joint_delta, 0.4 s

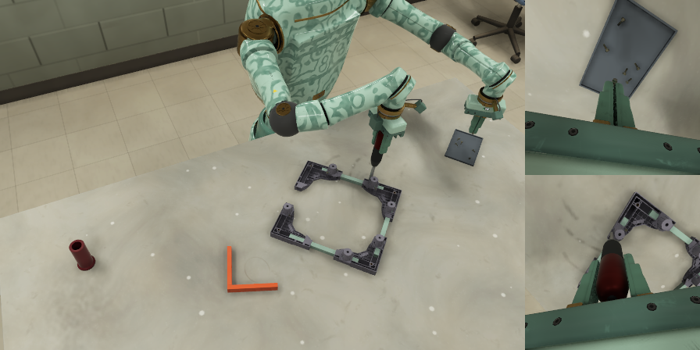R joints 92 28 -69 95 134 -138 -135, 529 -129 180, 0 -2 -100, 95 -31 1, 32. L joints 74 32 -53 70 104 -125 -163, 615 278 65, 0 -1 -100, -81 -58 1, 2. Torso joints 234. Base. Camera 1024 -966 1086, -51 42 -75, 63 78 0

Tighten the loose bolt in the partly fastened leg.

R492500502500492502496468 L501499500498500500499498 B500500500
